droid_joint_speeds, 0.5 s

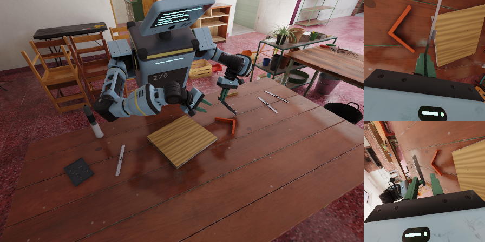R joints 99 27 -66 99 -81 59 64, 506 44 268, 0 80 -60, 0 -60 -80, 30. L joints 68 55 -32 133 84 -100 55, 389 226 192, 9 -30 -95, -16 -95 28, 3. Torso joints 411. Base. Camera 1071 -325 766, -69 29 -66, 41 91 -3

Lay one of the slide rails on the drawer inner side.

[-0.03, 0.01, 0.02, 0.00, 0.01, -0.04, -0.04, 0.73, 0.17, -0.48, -0.05, -0.20, 0.16, 0.12, 0.48, 1.00, 0.000, 0.000, 0.000, 0.000]
